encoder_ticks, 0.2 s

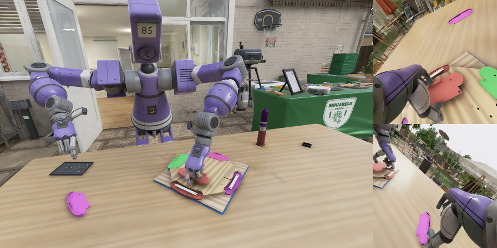R joints 65 105 -54 136 45 -22 48, 428 -297 144, 24 8 -97, 91 33 26, 37, tips 15 11 114, 15 83 114, 6 43 75, -10 40 66. L joints -42 143 45 101 89 -29 17, 521 133 33, -14 15 -98, -68 70 21, 29, tips 16 -16 111, 16 -77 111, 6 -45 63, -10 -43 56. Torso joints 357. Base. Camera 1045 -15 464, -91 20 -36, 23 97 -3
2791,3237,1433,3598,2563,1801,2594,37,15,11,114,15,83,114,6,43,75,-10,40,66,1568,3674,2556,3203,3055,1716,2242,29,16,-16,111,16,-77,111,6,-45,63,-10,-43,56,357,0,0,2048

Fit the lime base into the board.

2789,3242,1441,3601,2571,1802,2592,37,15,11,114,15,82,115,6,43,75,-9,40,66,1532,3686,2617,3158,3082,1674,2207,14,16,-29,108,18,-66,108,6,-45,63,-10,-42,56,354,0,0,2048
